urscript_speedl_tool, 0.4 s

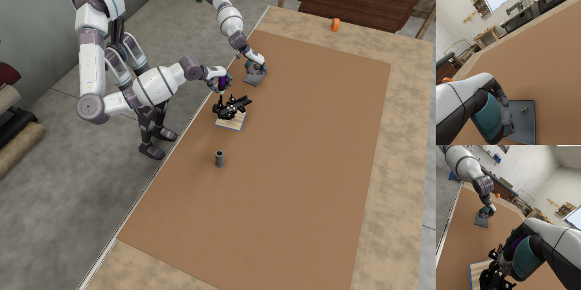R 10 1054 1130, 21 98 4, 84 -20 50, 25, tips 21 37 152, 33 82 154, 9 83 153. L 222 1237 1448, 0 100 -1, -100 0 1, 2, tips 24 -42 133, 27 -75 135, 8 -54 92. Base. Camera 2033, 0 80 59, 100 0 0

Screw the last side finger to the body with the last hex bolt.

speedl(in_tool([0.000, -0.009, 0.010, -0.04, 0.01, 0.01]), a=5) # right
rq_move(234) # right
set_thumb([0.000, 0.000, 0.000]) # right
set_index([0.000, 0.000, 0.000]) # right
set_middle([0.000, 0.000, 0.000]) # right
speedl(in_tool([0.000, 0.000, 0.000, 0.00, 0.00, 0.00]), a=5) # left
rq_move(250) # left
set_thumb([0.000, 0.000, 0.000]) # left
set_index([0.000, 0.000, 0.000]) # left
set_middle([0.000, 0.000, 0.000]) # left
set_base([0.000, 0.000, 0.000])
